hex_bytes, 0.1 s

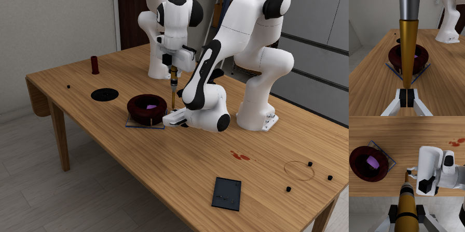R 15 538 1194, -1 100 -1, 66 0 -75, 30. L 22 722 1184, -63 29 72, 75 0 66, 2. Camera 859, 1 53 85, 100 -3 0

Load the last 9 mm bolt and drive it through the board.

800800800800800800FFF800800800800800800FFF
